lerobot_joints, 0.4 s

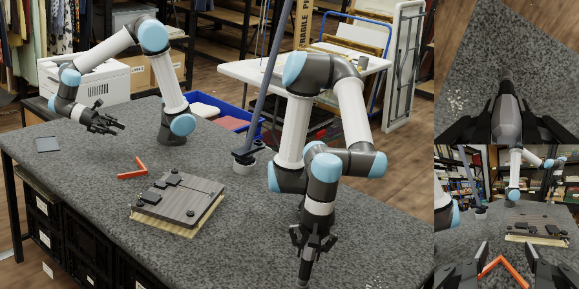R joints -28 21 102 48 59 8, 449 -331 197, -49 84 -23, 87 50 1, 60. L joints -42 2 110 113 90 -12, 502 643 203, 0 1 -100, 50 -87 -1, 32. Camera 1482 1122 1032, -67 -59 -44, -69 72 9
{"right_j1.pos": -27.6, "right_j2.pos": 20.6, "right_j3.pos": 102.3, "right_j4.pos": 47.5, "right_j5.pos": 58.6, "right_j6.pos": 7.8, "right_grip.pos": 71, "left_j1.pos": -42.4, "left_j2.pos": 1.6, "left_j3.pos": 110.3, "left_j4.pos": 112.7, "left_j5.pos": 90.1, "left_j6.pos": -12.3, "left_grip.pos": 38}

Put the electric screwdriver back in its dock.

{"right_j1.pos": -27.6, "right_j2.pos": 20.6, "right_j3.pos": 102.3, "right_j4.pos": 47.5, "right_j5.pos": 58.6, "right_j6.pos": 7.8, "right_grip.pos": 71, "left_j1.pos": -42.3, "left_j2.pos": 1.5, "left_j3.pos": 110.9, "left_j4.pos": 113.5, "left_j5.pos": 90.0, "left_j6.pos": -12.2, "left_grip.pos": 26}
